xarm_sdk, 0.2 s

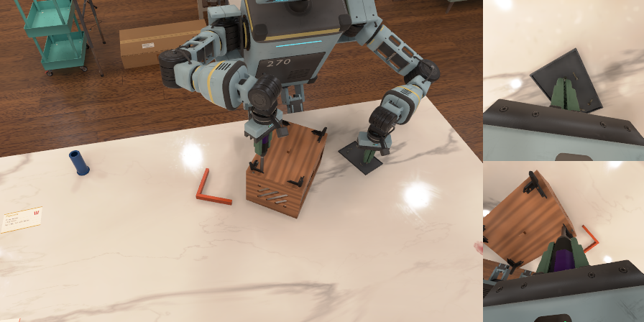R 548 -225 280, 0 1 -100, 56 -83 0, 29. L 466 220 22, 1 -1 -100, -33 -94 0, 2. Base. Camera 1256 -431 1082, -63 13 -76, 20 98 -1
right.set_servo_cartesian([548.0, -225.1, 280.0, -179.7, -0.3, 34.1])
right.set_gripper_position(224)
left.set_servo_cartesian([466.0, 219.5, 22.2, 179.8, -0.4, -19.6])
left.set_gripper_position(19)
base.move(0.0, 0.0, 0.0)

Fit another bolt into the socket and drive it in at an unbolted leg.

right.set_servo_cartesian([548.6, -225.3, 274.6, -179.5, -0.3, 34.1])
right.set_gripper_position(2)
left.set_servo_cartesian([465.1, 216.9, 36.5, 178.4, 0.2, -15.3])
left.set_gripper_position(38)
base.move(0.1, 0.0, 0.0)
